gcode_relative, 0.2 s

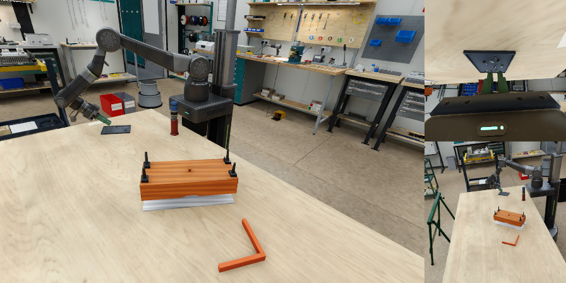R 487 -238 44, -67 37 -65, -43 -90 -8, 10. Base. Camera 852 920 552, -63 -61 -48, -72 69 7

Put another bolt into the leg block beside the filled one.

G91 G1 X2.8 Y-17.1 Z-1.9 A-2.7 B2.3 C-1.8 S10.0
